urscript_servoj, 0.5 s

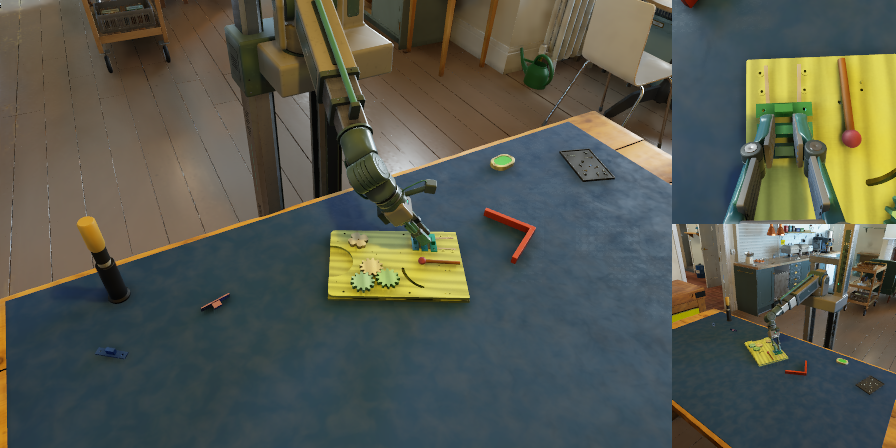R joints 11 69 56 48 41 -62 90, 635 26 42, 29 54 -79, 88 -47 1, 17. Torso joints 693. Base. Camera 1321 -543 872, -66 32 -67, 44 90 0
servoj([0.1835, 1.2041, 0.056, 0.048, 0.7161, -1.0904, 1.5685])
rq_move(210)
set_torso([0.693])
set_base([0.000, 0.000, 0.0000])

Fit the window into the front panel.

servoj([0.1835, 1.2026, 0.056, 0.048, 0.7166, -1.0893, 1.5674])
rq_move(170)
